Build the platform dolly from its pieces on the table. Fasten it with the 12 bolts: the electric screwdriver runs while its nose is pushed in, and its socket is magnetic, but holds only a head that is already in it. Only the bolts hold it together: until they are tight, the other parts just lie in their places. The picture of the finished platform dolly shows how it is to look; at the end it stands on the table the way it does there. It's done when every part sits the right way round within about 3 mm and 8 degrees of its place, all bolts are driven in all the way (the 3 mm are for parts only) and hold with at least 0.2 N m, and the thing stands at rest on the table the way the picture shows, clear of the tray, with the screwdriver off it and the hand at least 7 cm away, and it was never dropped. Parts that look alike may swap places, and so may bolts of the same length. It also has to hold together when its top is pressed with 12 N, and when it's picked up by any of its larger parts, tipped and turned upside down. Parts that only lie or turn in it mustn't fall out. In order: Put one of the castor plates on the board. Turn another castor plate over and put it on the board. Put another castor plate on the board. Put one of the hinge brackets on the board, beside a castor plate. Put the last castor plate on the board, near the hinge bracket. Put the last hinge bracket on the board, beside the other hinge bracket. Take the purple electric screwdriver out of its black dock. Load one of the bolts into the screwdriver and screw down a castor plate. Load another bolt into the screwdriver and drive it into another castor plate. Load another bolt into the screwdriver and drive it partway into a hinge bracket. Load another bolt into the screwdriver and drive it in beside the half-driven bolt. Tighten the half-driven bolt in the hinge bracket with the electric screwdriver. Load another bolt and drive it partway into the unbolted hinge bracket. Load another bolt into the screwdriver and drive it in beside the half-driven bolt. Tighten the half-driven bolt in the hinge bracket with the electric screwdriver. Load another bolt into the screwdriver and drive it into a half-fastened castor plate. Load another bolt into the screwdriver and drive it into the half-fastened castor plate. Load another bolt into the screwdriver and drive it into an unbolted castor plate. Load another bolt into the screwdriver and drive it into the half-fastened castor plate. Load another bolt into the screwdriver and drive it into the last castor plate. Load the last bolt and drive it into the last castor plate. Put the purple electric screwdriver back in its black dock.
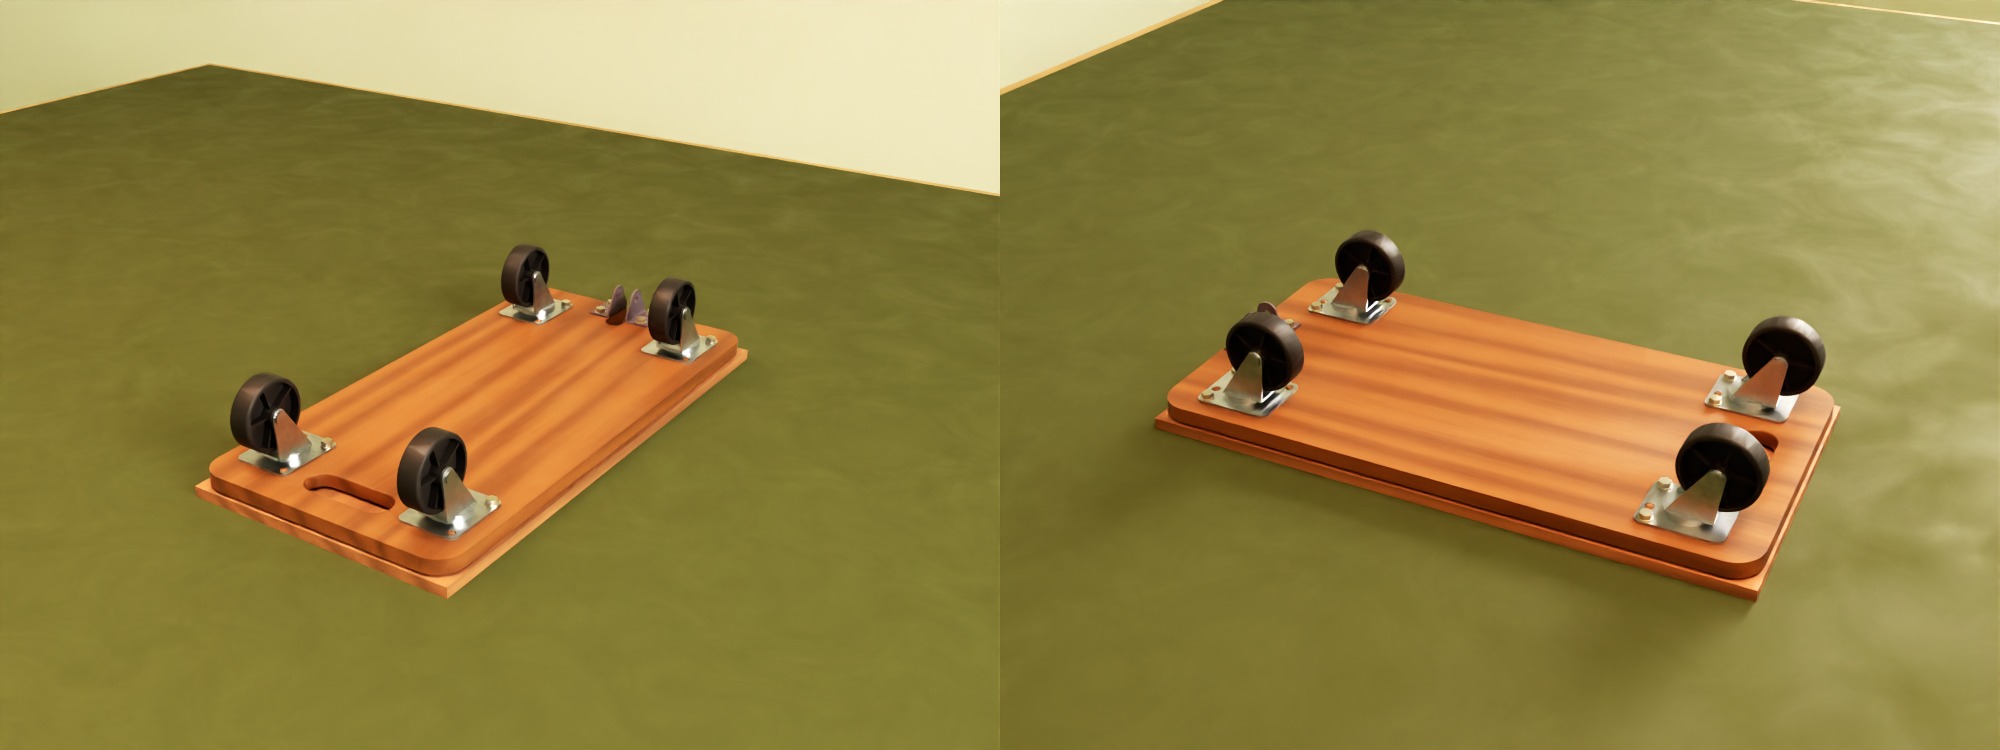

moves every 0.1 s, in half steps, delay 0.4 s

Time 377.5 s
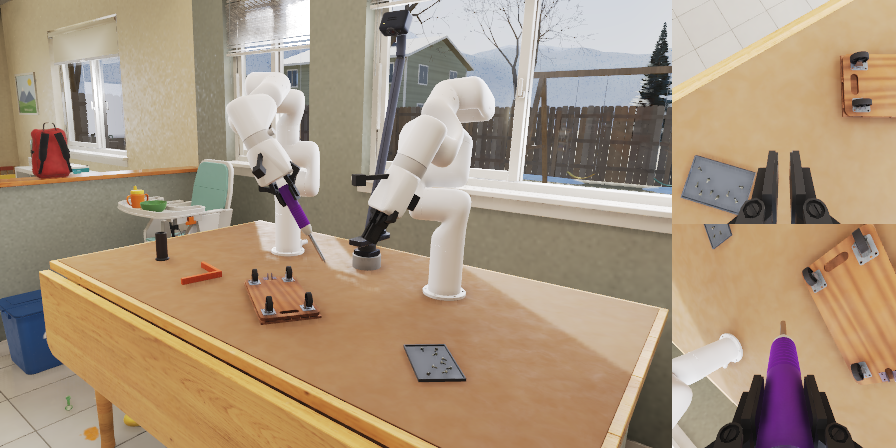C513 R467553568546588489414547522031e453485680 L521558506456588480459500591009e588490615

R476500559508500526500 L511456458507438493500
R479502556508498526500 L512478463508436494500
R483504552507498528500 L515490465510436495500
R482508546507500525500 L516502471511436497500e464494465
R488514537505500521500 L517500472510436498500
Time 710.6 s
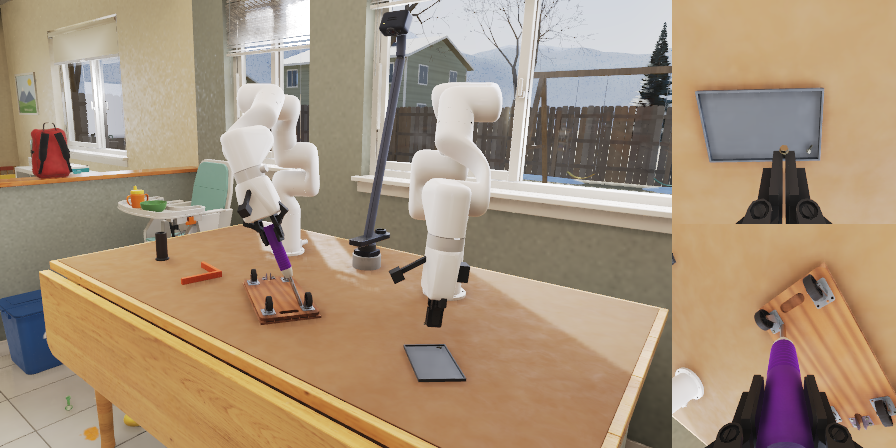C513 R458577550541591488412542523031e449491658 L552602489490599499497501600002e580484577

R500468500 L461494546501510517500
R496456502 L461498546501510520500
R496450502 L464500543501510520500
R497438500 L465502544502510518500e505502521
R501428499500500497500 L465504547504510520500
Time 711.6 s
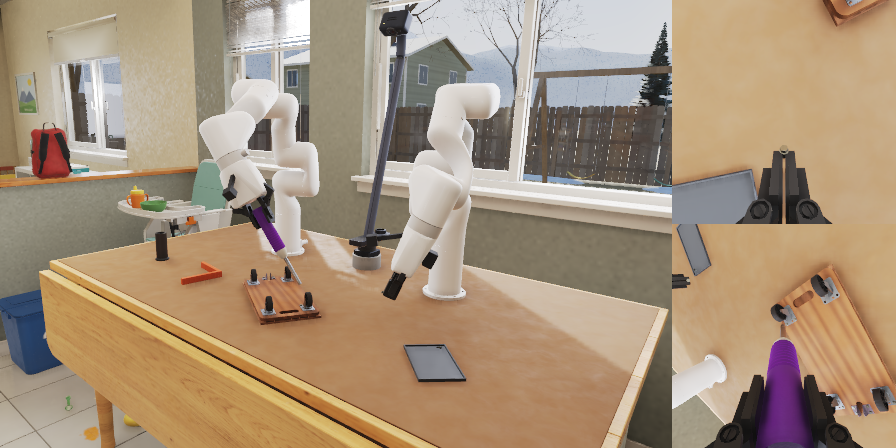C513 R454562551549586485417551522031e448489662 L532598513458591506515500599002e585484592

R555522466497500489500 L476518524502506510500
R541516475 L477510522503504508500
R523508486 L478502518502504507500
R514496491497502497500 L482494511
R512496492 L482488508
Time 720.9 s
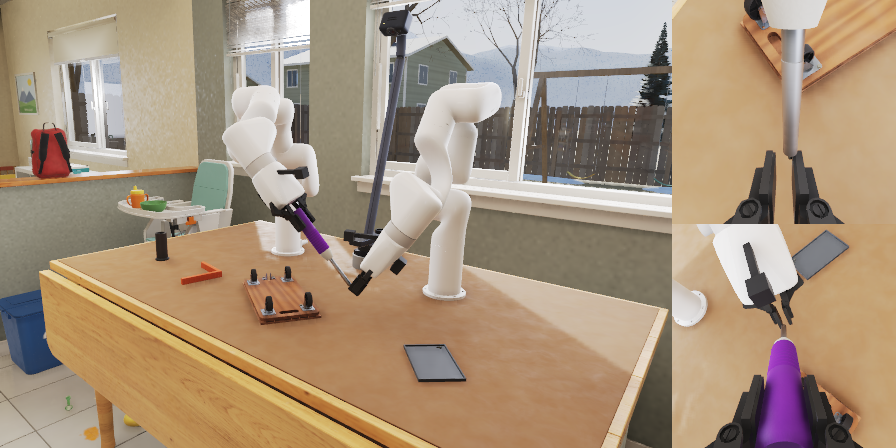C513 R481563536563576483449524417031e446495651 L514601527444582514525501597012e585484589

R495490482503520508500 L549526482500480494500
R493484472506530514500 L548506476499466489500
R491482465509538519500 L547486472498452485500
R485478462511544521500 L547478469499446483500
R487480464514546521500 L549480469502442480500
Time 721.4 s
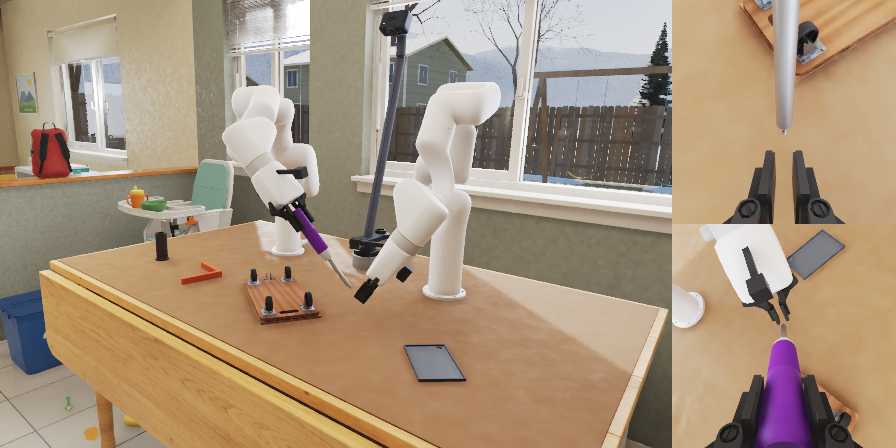C513 R480562535560577481444523420031e447495651 L521607525445583511520500598022e584484586

R484484467515546519500 L549486469505442480500
R485486472516544518500 L550492472506444481500
R483488477518546519500 L548496471508444483500
R481490483519544517500 L544498470508444483500
R476492491521544516500 L545500468509444484500e453502504
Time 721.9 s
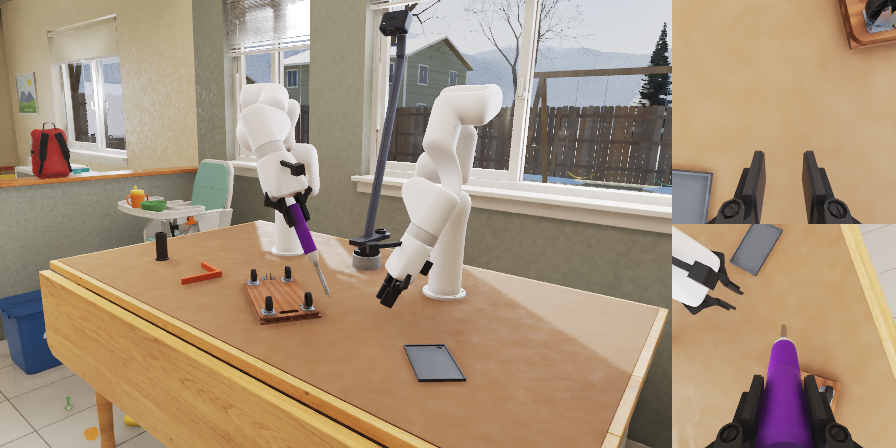C513 R477558525535589472415518450031e453496648 L534603517458590489474500596030e587486600

R470494503522544515500 L545502471512444487500
R468492517522544512500 L548502474515442487500
R465494533522540509500 L548506476515444489500
R459492557519532506500 L548510474517444491500
R463498574514520505500 L544516475518444492500
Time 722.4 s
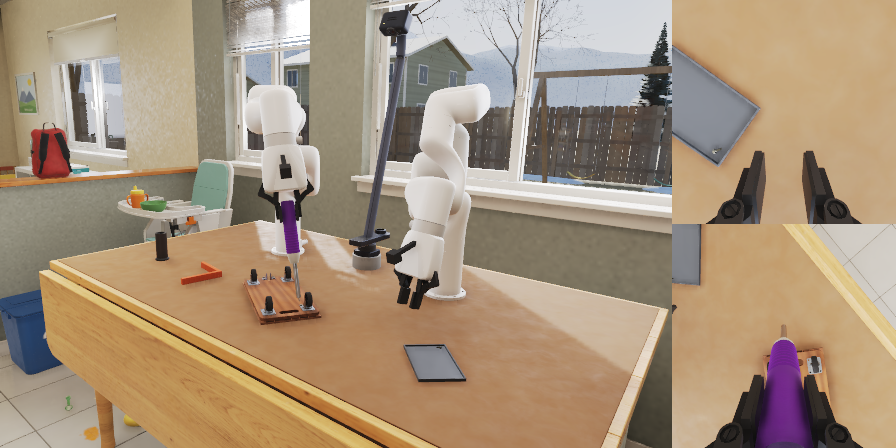C513 R471556521510598481401508492031e458504638 L547603509481596480428500570030e578486602

R469512567509514502500 L544520472517442494500
R478530548507508501500 L543526474517446496500
R487544526 L534532477514456499500
R495542509 L525534485508470500500
R500538503 L513536495504486498500
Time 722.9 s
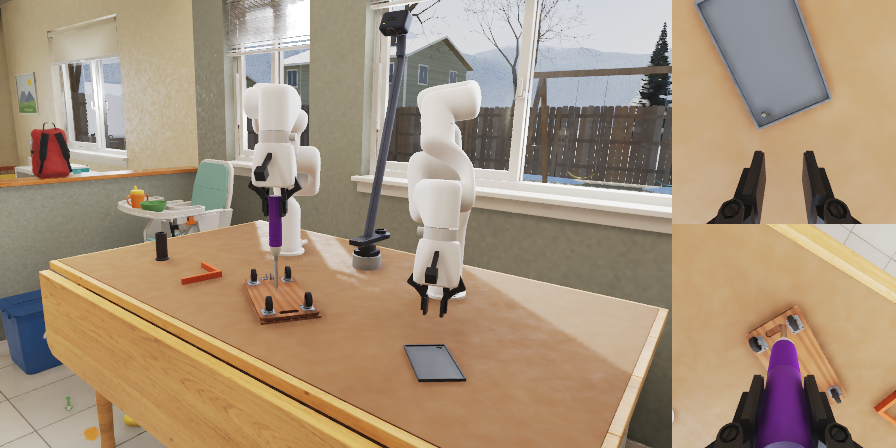C513 R462555534499600495402500522031e458499645 L560606502498599490403500523030e573485590

R501530501 L503530497501496499500
R500514500 L497518500
R500502500 L499506499
hold
hold
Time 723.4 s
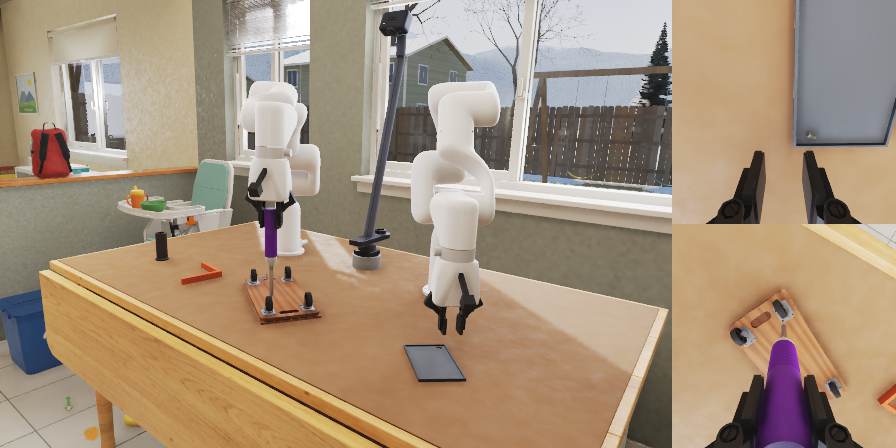C513 R460566539499600498403499524031e457497647 L567615498500600500400500494030e579485574

R500498500
hold
hold
hold
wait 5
R501506499
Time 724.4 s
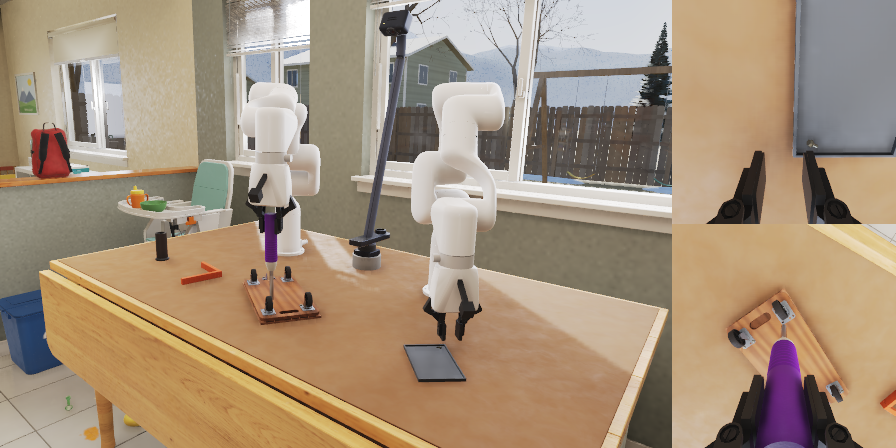C513 R460567539499600498403500524031e457497647 L566616498500600500400500494030e579485573

R501514496
R500518497
R500512497e507502498
R500506500
R501506501
R500502500
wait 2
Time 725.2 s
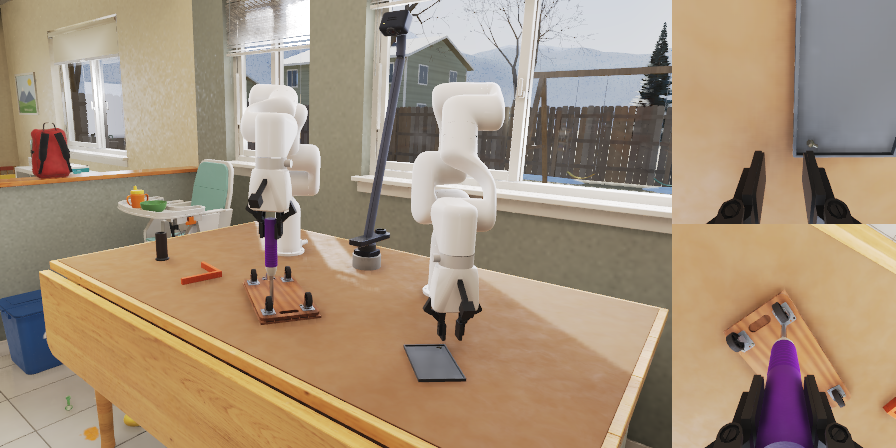C513 R460571538499600498403500524031e458498646 L566616498500600500400500494030e579485573

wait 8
R500500500
R501506501
R500510503
R500510503
R500512503
R500512503
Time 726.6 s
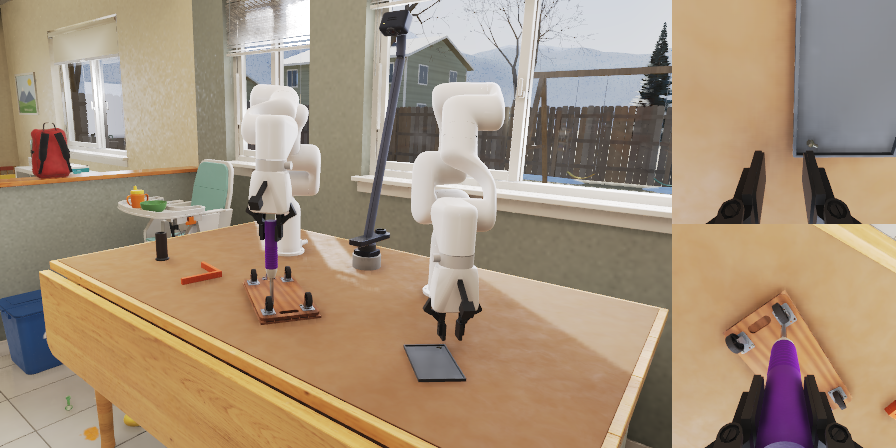C513 R460572538499600498403500524031e458498646 L566616498500600500400500494030e579485573

R500512503
hold
hold
hold
hold
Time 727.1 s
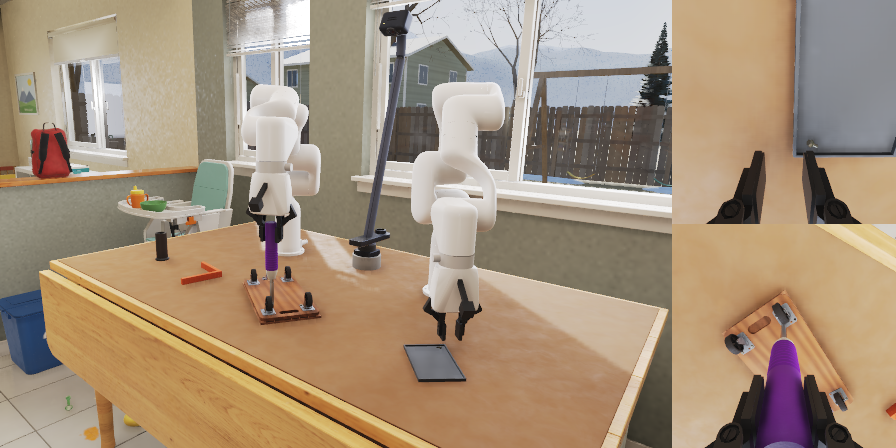C513 R460573539499600498403500524031e458498646 L566616498500600500400500494030e579485573

R499512501
hold
R499514501
hold
hold
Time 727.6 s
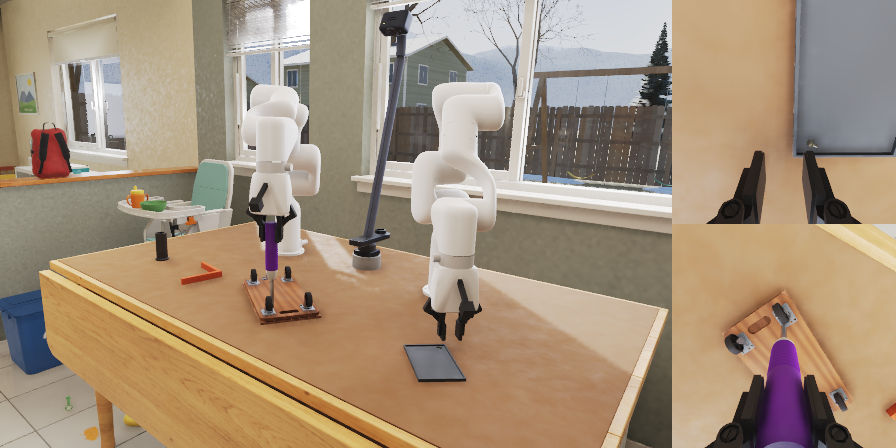C513 R460573539499600498403500524031e458498646 L566616498500600500400500494030e579485573

hold
R500514503
hold
hold
hold
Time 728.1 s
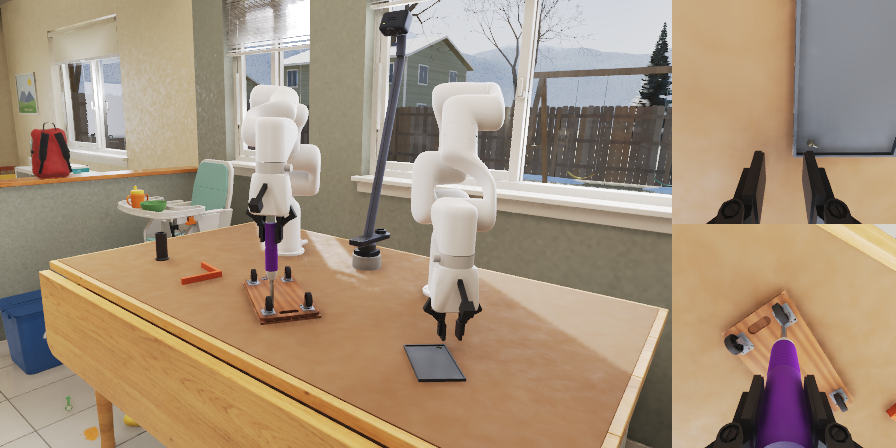C513 R460573539499600498403500524031e458498646 L566616498500600500400500494030e579485573

hold
R499514501
hold
hold
R500514503
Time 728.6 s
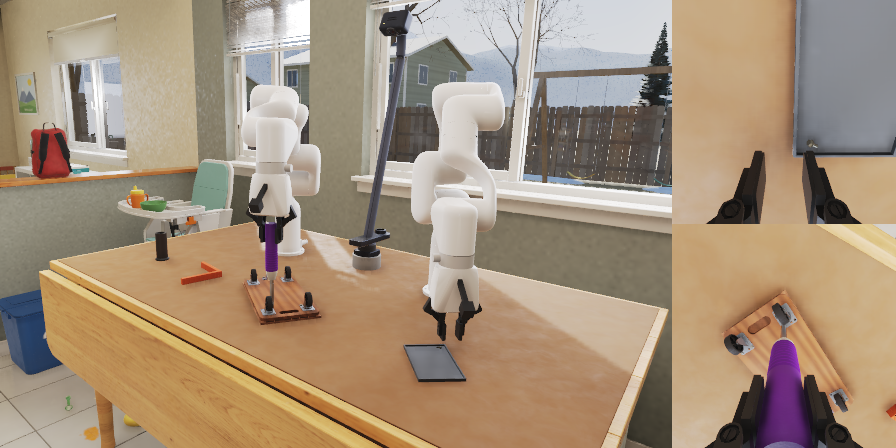C513 R460573539499600498403500524031e458498646 L566616498500600500400500494030e579485573

hold
hold
hold
hold
R500514503
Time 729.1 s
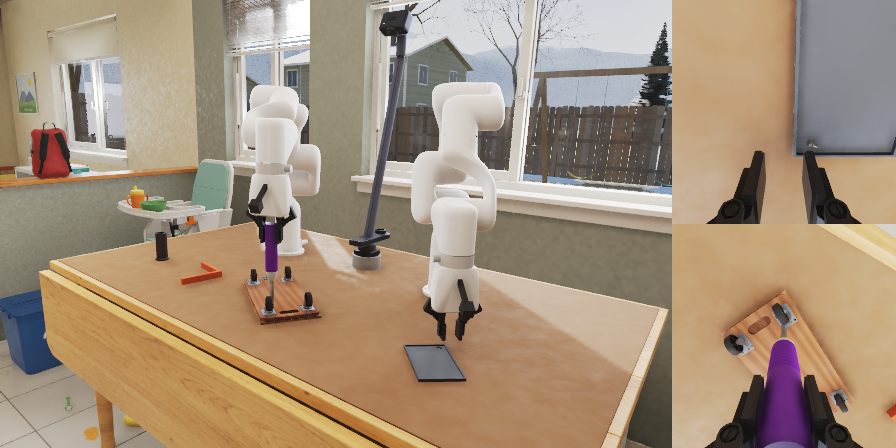C513 R460574539499600498403500524031e458498646 L566616498500600500400500494030e579485573

hold
hold
R499514501
hold
hold
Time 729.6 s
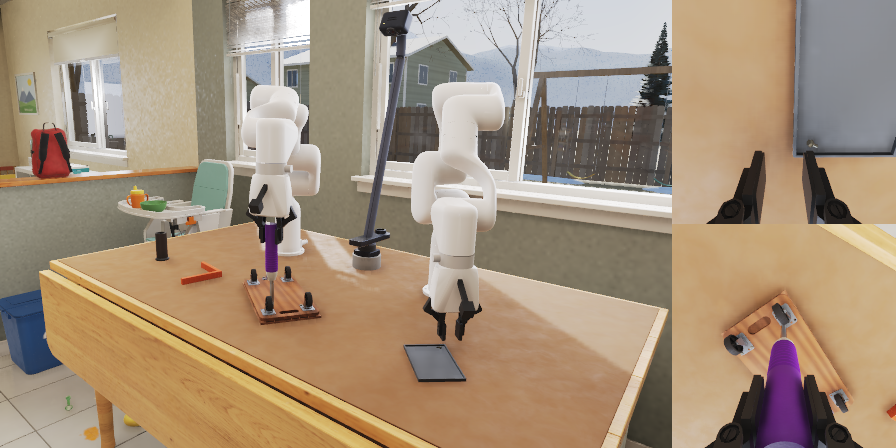C513 R460574539499600498403500524031e458498646 L566616498500600500400500494030e579485573

R500514503
hold
hold
hold
hold
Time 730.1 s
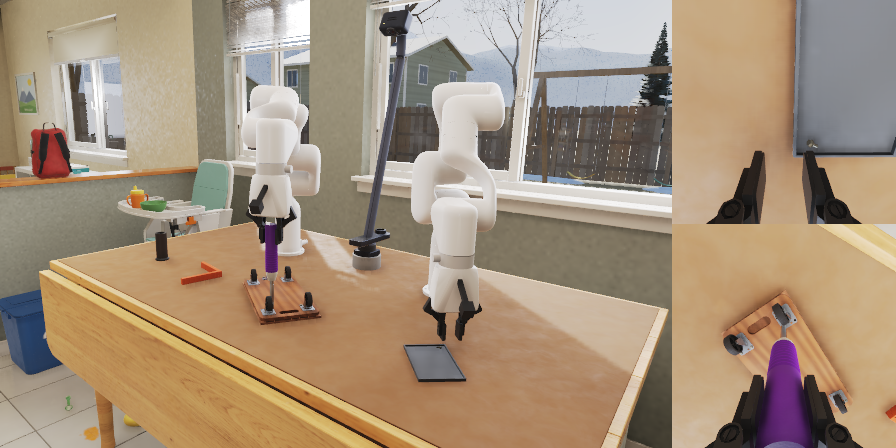C513 R460574539499600498403500524031e458498646 L566616498500600500400500494030e579485573

R500516503
hold
hold
hold
hold
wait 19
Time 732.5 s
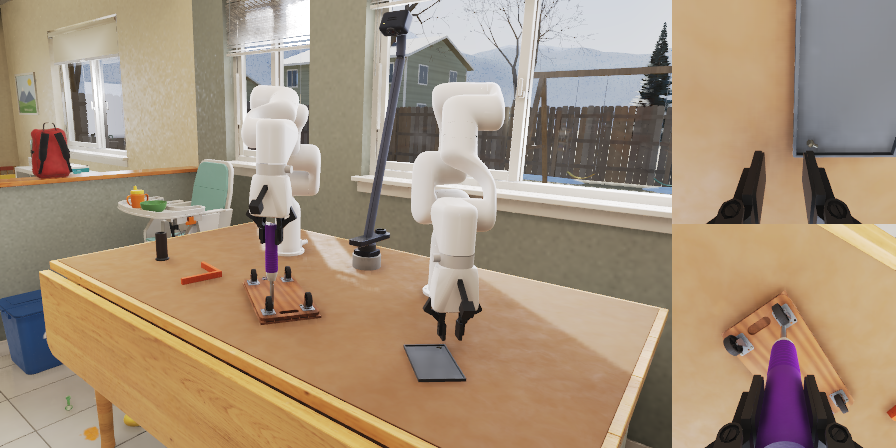C513 R460574539499600498403500524031e458498646 L566616498500600500400500494030e579485573

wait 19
L501502496
L502504491
L502506491
L501506493
L502506491
L504504490
L501504490
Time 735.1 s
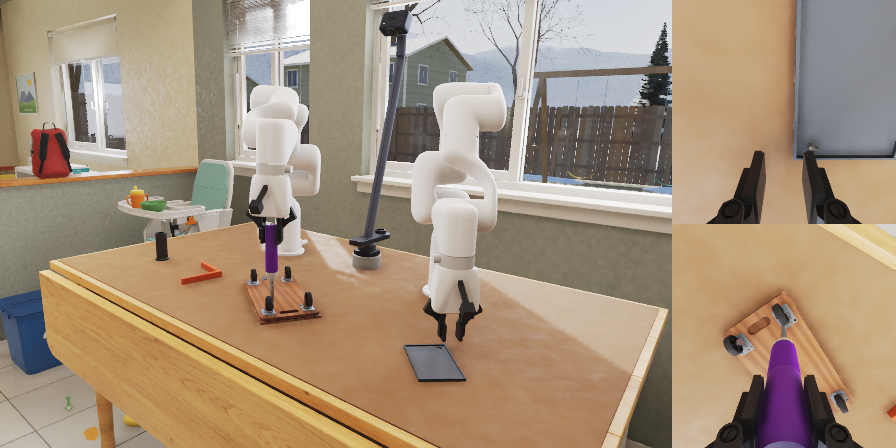C513 R460574539499600498403500524031e458498646 L567617496500600500400500494030e580485571

L500504492
L501506496
L501506499
L500506500
L500504500
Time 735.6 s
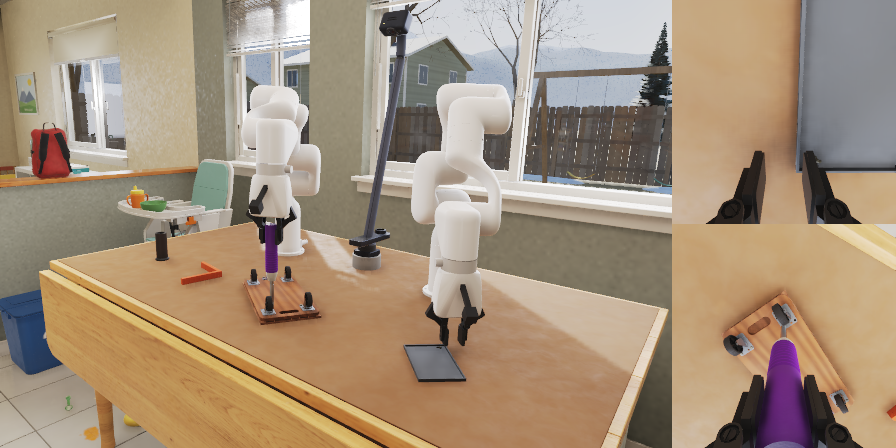C513 R460574539499600498403500524031e458498646 L567618494500600500400500493030e582486568

L500504500
L500506500
L500506500
L500504500
L500502500
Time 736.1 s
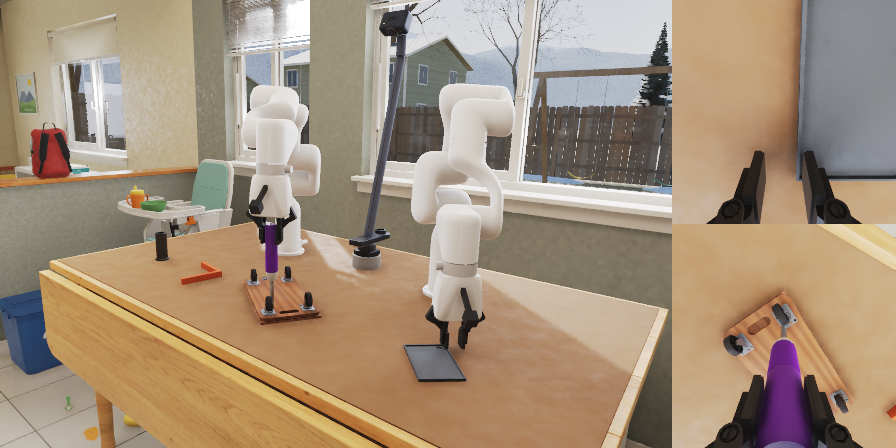C513 R460574539499600498403500524031e458498646 L567619494500600500400500494030e583486566

L501504501
hold
L500504500
hold
hold
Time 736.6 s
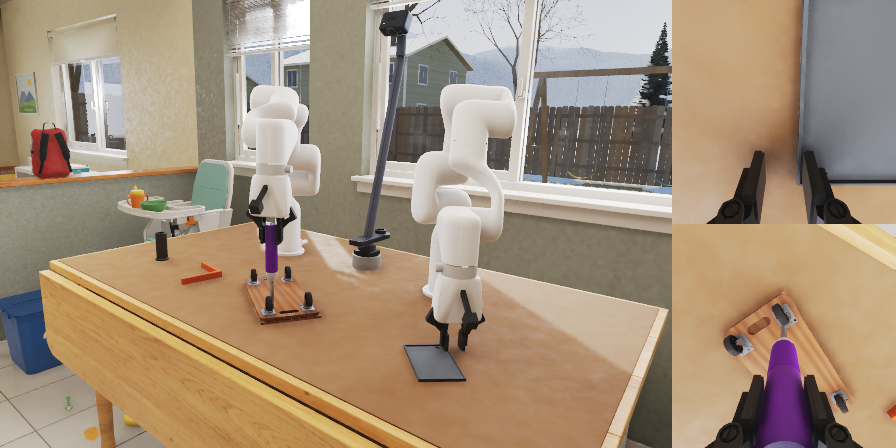C513 R460574539499600498403500524031e458498646 L567620494500600500400500494030e584487565

hold
hold
hold
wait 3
L497500500
L494500500
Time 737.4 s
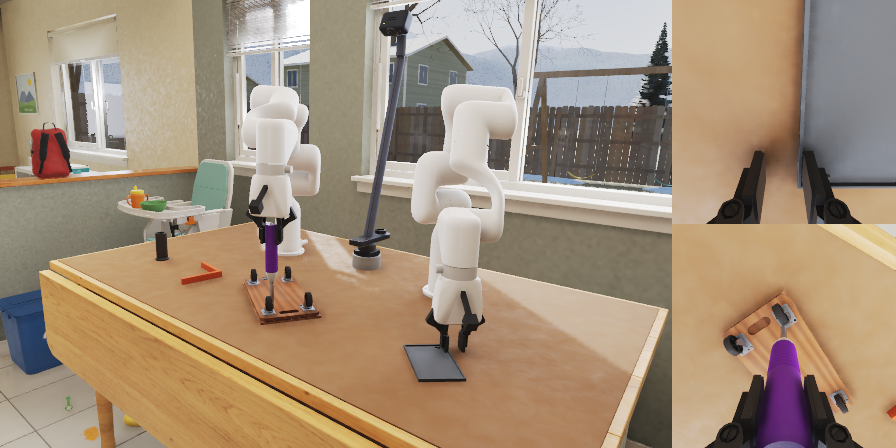C513 R460574539499600498403500524031e458498646 L567621494500600500400500494030e584487564

L493500499
L493502499
L492502500
L492500500
L493498499
L493498499
L496492499
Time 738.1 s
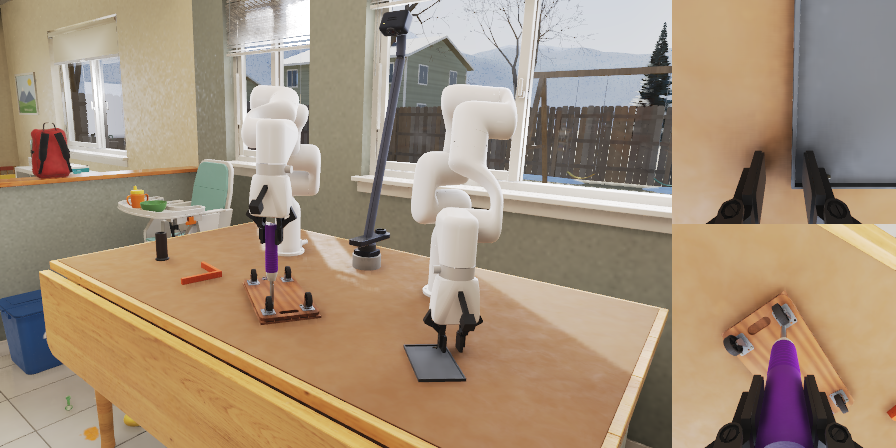C513 R460574539499600498403500524031e458498646 L566621494500600500400500493030e584487564

L500480500500500500481
L493478505
L475484513
L464488516
L467488513
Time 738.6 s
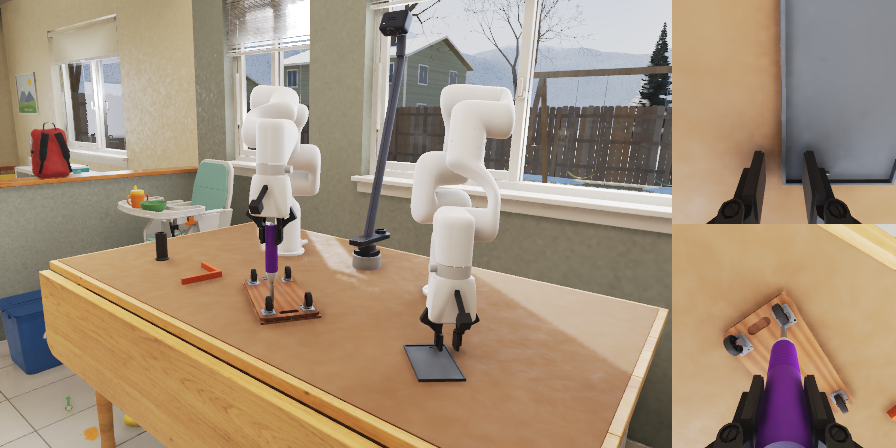C513 R460574539499600498403500524031e458498646 L564619493500600500400500494030e583486566

L478494510500500500500
L490498505
hold
hold
hold
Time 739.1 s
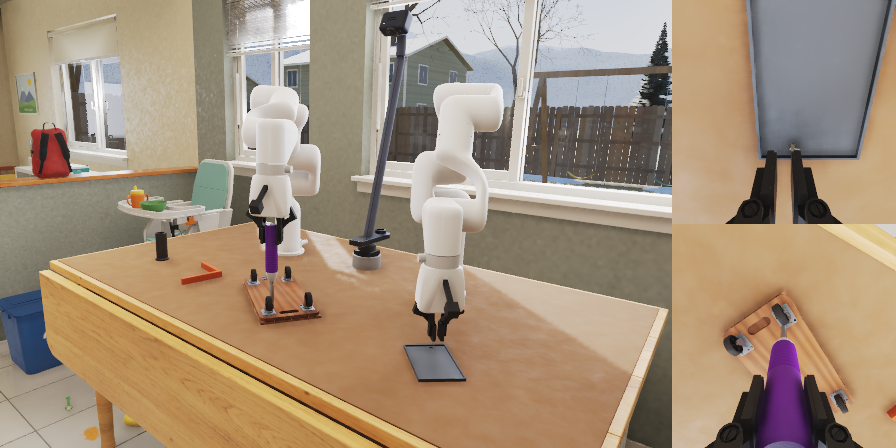C513 R460574539499600498403499524031e458498646 L557616497500600499400500494011e579485571

hold
hold
hold
hold
hold
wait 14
